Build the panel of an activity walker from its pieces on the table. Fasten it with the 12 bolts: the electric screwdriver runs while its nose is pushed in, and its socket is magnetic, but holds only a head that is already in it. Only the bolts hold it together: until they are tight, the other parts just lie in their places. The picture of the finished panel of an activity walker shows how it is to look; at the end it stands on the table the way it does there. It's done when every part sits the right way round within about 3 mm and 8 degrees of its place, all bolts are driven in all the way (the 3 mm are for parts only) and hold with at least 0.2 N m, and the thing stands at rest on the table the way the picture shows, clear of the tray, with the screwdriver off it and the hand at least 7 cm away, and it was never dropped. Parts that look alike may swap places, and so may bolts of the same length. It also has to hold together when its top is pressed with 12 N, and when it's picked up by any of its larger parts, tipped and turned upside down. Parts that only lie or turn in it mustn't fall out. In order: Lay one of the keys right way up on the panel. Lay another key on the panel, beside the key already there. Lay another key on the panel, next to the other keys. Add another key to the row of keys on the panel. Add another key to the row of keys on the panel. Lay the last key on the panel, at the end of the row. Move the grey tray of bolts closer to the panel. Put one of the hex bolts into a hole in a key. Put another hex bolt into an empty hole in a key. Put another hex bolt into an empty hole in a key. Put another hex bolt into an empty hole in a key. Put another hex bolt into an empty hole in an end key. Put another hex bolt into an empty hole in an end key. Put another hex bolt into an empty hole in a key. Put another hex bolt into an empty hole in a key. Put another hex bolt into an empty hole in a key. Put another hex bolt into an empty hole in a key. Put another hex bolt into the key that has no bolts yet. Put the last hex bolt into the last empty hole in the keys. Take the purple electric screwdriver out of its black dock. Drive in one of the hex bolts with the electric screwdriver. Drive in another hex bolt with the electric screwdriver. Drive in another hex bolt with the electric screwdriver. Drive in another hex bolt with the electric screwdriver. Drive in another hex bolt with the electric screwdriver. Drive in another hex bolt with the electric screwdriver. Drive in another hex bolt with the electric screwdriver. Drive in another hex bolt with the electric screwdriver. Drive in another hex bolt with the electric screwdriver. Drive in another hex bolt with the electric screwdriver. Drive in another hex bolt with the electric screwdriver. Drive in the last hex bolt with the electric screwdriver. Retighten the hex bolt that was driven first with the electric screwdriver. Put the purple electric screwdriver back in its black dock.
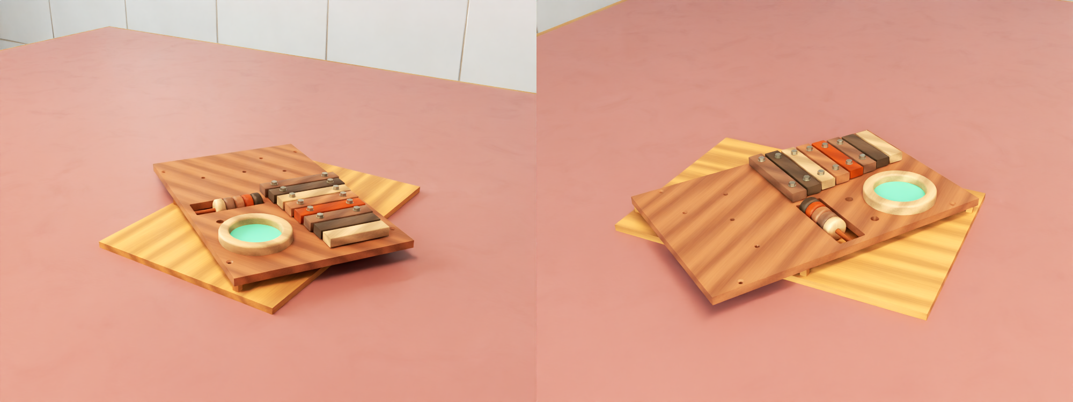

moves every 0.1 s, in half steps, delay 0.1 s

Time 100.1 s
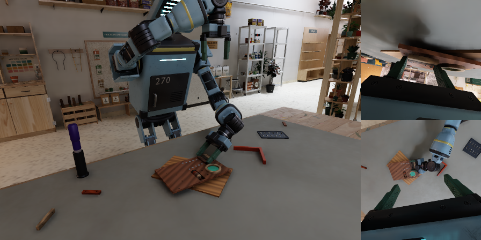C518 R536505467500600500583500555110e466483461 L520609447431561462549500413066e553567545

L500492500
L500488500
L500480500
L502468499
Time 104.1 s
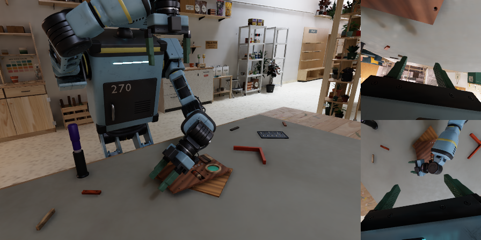C518 R490505406500600500584500555110e420483399 L474596385431562462548500412066e511566482

B508479500
B507482500
B505485499
B504489500
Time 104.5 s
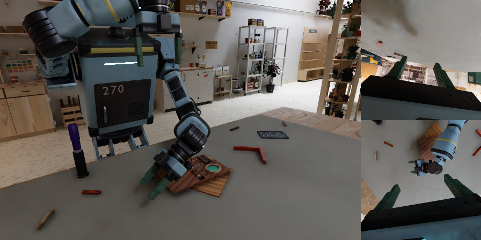C518 R485505399500600500584500555110e415483393 L469596378431562462548500412066e506566477

B502493500
B501497500
hold
hold
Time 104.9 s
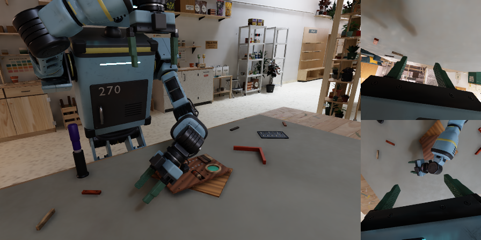C518 R482505396500600500584500555110e413483390 L467596375431562462548500412066e504566474

hold
hold
hold
hold
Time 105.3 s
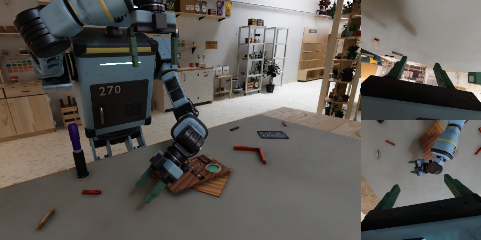C518 R482505396500600500584500555110e413483390 L467596376431561462548500412066e504566474

hold
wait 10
R500500500500500500474
R497504500500504500500 L500498500
R494508499499510498500e488496494 L500496500
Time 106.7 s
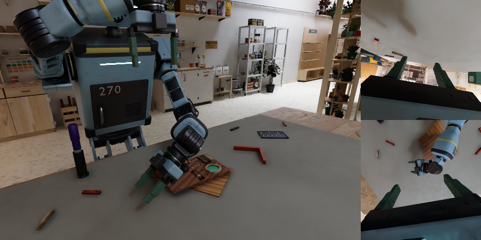C518 R482505396500600500584500554095e413483390 L467596376431561462548500412066e504566474

R490516500499518498500e477490490 L500490500
R484522502497526500500e470488488 L500484500
R477534503497536500500e462488484 L506484508502500499500
R472536504495544497500e456478486 L517476515502500496500e517498509
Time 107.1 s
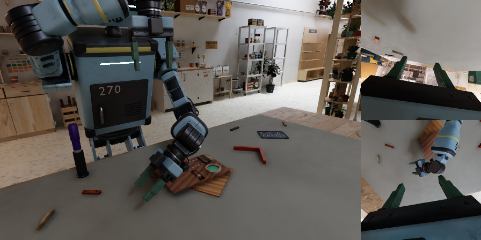C518 R480510396500600498592501540084e406481387 L467594376431562462548500412066e506567474

R470542504493548498500 L527476527504500492500
R468546505494550499500e466500486 L537480537506500488500
R468552502496552501500 L548492551509500485500
R470544504494552499500 L560492560510500484500
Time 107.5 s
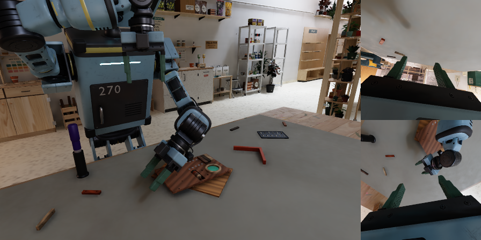C518 R474518397500600494600501509084e400480385 L472590382435567464548500413066e510566478

R468548505496552501500 L565500569512500483500
R467546503494552502500 L567498569511502481500
R467544503494552502500 L569500571511502481500
R468546505494552502500 L570500572511500481500
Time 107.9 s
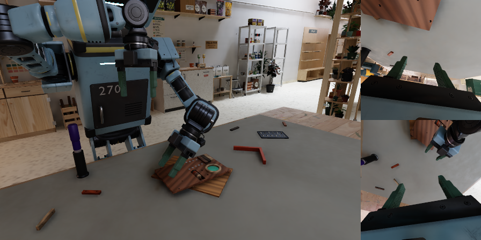C518 R467528398496599490595500469084e395482382 L486589396445577469548500413066e520566487

R468546505495552504500e488506494 L570500572512500480500
R470544504495552504500 L569500571512502480500
R468546502495554504500 L571500571511502479500e550482550
R468546505497552505500 L570498569511500481500
